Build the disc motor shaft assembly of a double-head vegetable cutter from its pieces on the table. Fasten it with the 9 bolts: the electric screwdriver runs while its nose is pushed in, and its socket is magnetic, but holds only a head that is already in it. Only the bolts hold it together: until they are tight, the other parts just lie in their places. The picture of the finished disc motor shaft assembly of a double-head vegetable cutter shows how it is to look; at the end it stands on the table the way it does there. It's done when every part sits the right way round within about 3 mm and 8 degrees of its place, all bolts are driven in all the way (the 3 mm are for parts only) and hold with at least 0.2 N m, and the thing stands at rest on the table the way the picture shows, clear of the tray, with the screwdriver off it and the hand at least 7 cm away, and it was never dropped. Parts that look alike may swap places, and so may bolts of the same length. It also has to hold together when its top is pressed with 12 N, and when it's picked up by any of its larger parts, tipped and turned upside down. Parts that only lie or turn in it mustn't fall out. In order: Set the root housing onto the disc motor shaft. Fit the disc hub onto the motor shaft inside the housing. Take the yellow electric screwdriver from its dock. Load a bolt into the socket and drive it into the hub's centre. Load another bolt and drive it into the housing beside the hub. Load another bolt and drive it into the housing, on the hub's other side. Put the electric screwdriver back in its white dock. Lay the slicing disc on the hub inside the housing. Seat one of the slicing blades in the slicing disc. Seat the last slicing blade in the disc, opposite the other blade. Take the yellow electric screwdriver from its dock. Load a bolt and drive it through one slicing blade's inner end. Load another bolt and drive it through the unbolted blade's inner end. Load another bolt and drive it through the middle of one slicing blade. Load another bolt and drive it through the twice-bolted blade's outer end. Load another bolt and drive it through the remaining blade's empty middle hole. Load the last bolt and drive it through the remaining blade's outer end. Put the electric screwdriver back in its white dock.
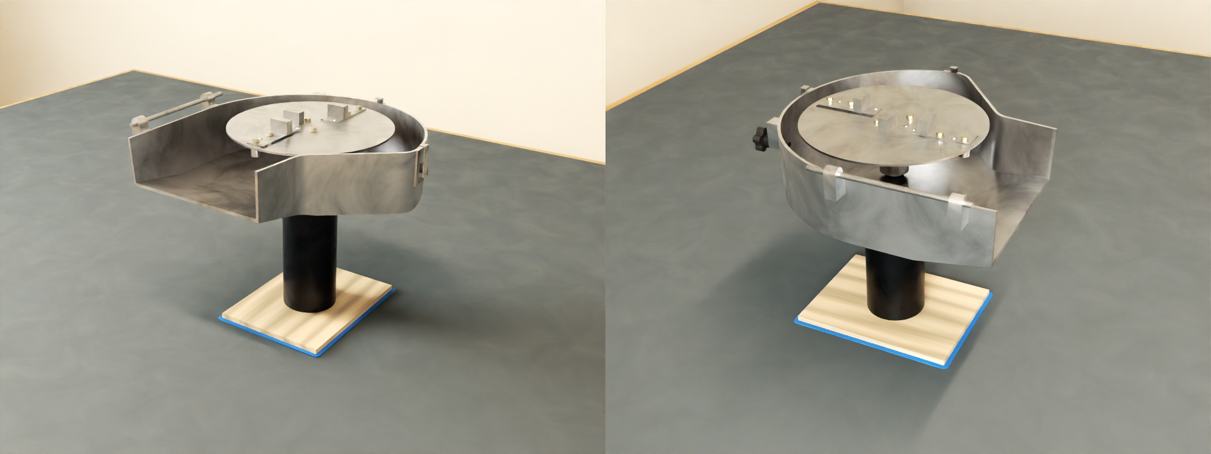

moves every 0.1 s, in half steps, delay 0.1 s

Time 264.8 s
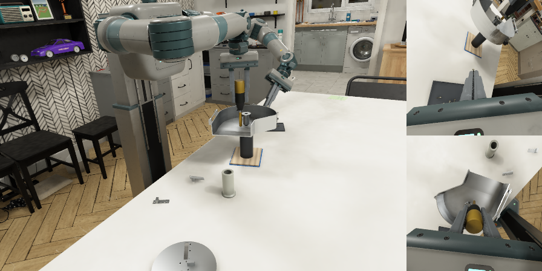C524 R531579495501600501401501511036e482512425 L568607554446563444421439507002e578530665

L480458490437532487500
L480458493436530486500e490528507
L480458493437528483500
L481458495434524483500
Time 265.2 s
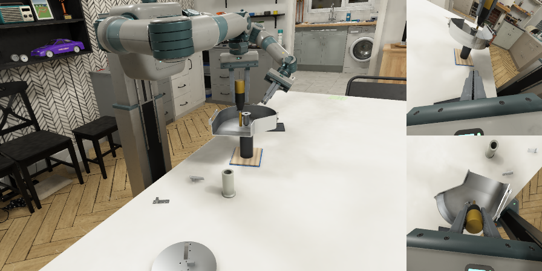C524 R532579495500600501401500511036e482513425 L566600553439546436422453541002e575535668

R496506501 L482456493434520483500
L482458496434518483500
L484462495442514484500
R497506500 L488470497452510486500
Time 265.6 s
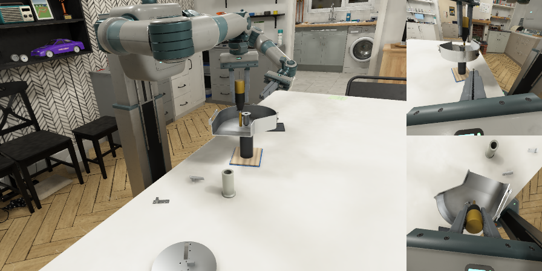C524 R531579495501600501401501511036e482513425 L563593552434527430425480563002e573540669

L490478497468506491500
hold
R497506500
hold
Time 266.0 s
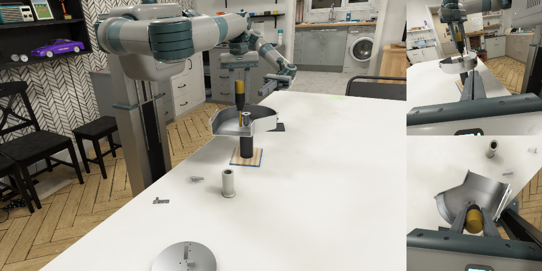C524 R532579495500600501401500511036e482513425 L562590552432516429428499569002e572543669

hold
hold
hold
R497506500
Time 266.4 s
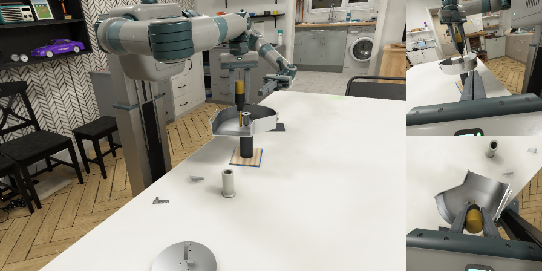C524 R532579495500600501401500511036e482513425 L562589552432515429428500569002e572544669

hold
hold
R496506501
hold
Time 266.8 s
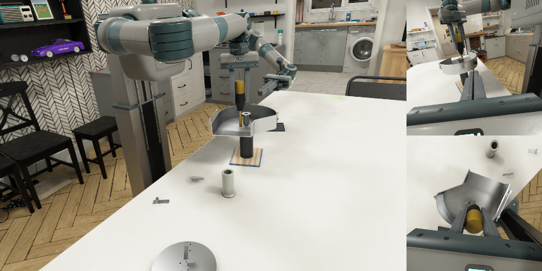C524 R532579495500600501401500510036e482513425 L561590552432515429428500569002e572544669

hold
hold
hold
hold
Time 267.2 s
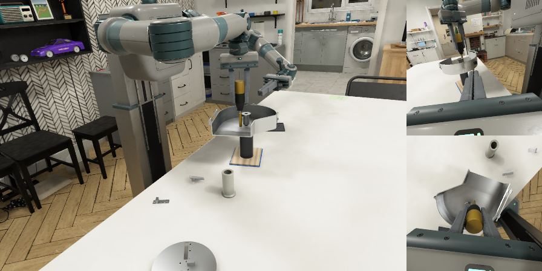C524 R532579495501600501401501511036e482513425 L562590552432515429428500569002e572544669

hold
hold
hold
hold
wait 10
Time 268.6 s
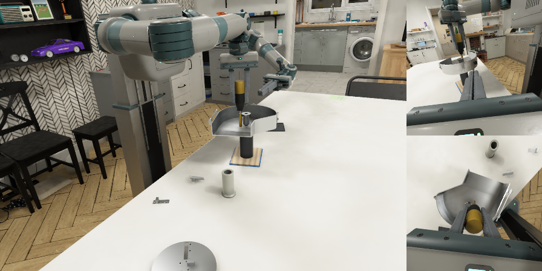C524 R531579495501600501401501511036e482513425 L562590552432515429428500569002e572544669

hold
hold
hold
hold
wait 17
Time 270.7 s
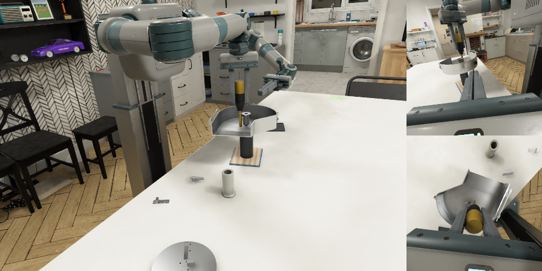C524 R531579495501600501401501511036e482513425 L562590552432515429428500569002e572544669

hold
hold
hold
hold
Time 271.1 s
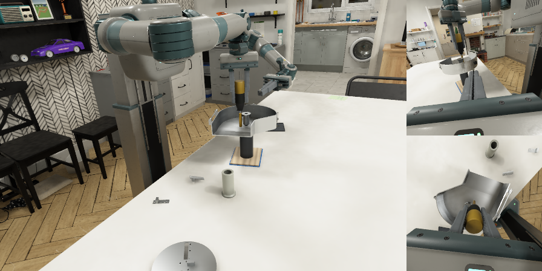C524 R531579495501600501401501511036e482513425 L562590552432515429428500569002e572544669

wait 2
R497502500
R497496500
R497486500
R496476501
R496468501
R496456501
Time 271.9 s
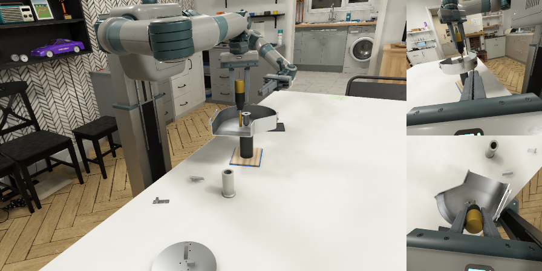C524 R532578495500600501401500511036e481512425 L562590552432515429428500569002e572544669

R494456499
R497456500
R499458498
R497458500
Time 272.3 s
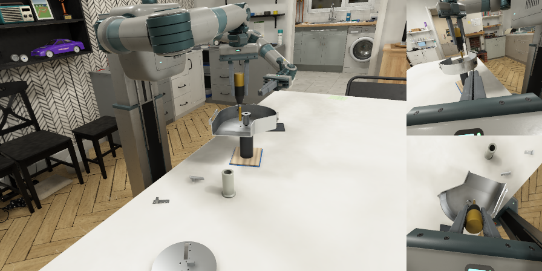C524 R531572495501600501401501511036e481508425 L562589552432515429428500569002e572543669

R497456500
R497456500
R499456506500502500500
R507452515500506500500
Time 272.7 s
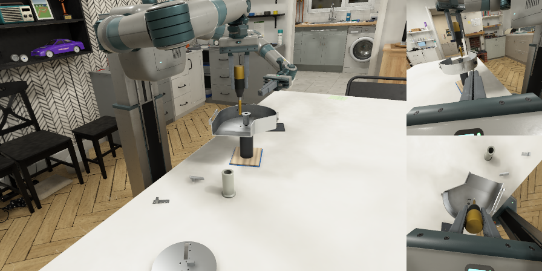C524 R531565495501600501401500511036e481505426 L562590552432515429428500569002e572544669

R515446533500514500500
R532442559500524500500e552454548
R544442584500532500500
R555450602499538498500
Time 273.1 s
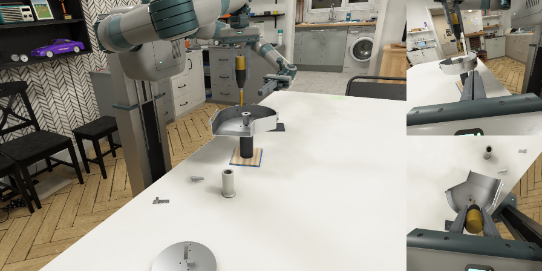C524 R534557499500600501402500518036e485499429 L562590552432515429428500569002e572544669

R559458611499540498500
R561470612500540497500
R561478612502540499500
R561488612502540499500 L496498498
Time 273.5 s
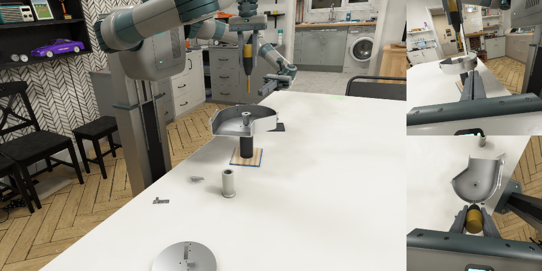C524 R544550516500600500408500538036e499491444 L562590552432515429428500569002e572543669

R562496614502542499500
R565504614500542497500
R561514609500540497500
R554526597500534497500
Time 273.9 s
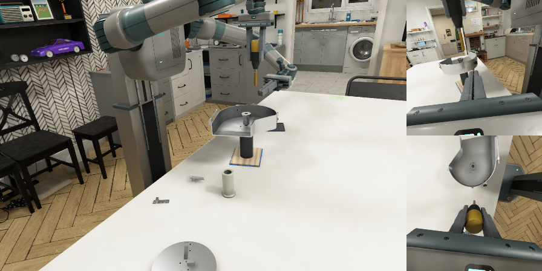C524 R554550535500600500419499559036e511489462 L562590552432515429428500569002e572543669

R539534574500526497500
R521532544500516497500
R507522520
hold
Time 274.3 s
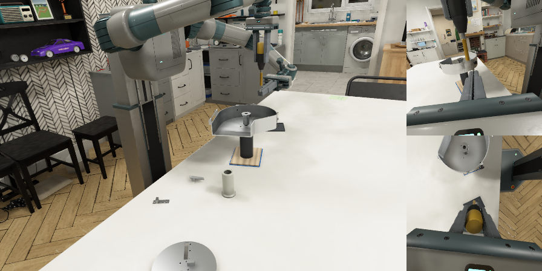C524 R562555548500600500430500571036e517491476 L562590552432515429428500569002e572543669

hold
hold
R497498500
hold
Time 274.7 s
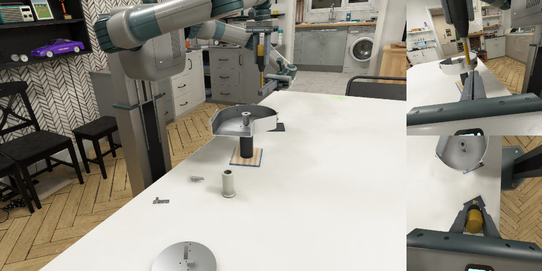C524 R562556549501600500431500572036e518492476 L561590552432515429428500569002e572543669

hold
hold
R496496501
R494502509
R491508517
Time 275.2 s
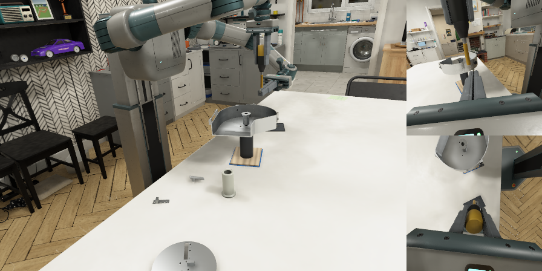C524 R563557549501600500431500572036e518492476 L562590552432515429428500569002e572543669

R492512519
R494510515
R496506508 L497496500
R498504504
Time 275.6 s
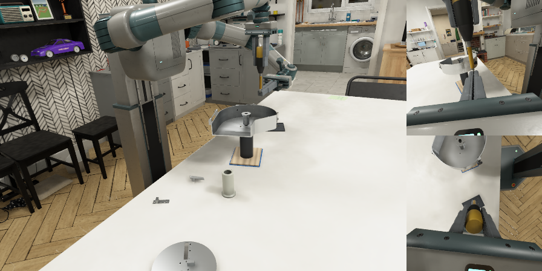C524 R562559552501600500431500572036e519493478 L562590552432515429428500569002e572543669

R496502501
R493500500
R492498499
R492496496
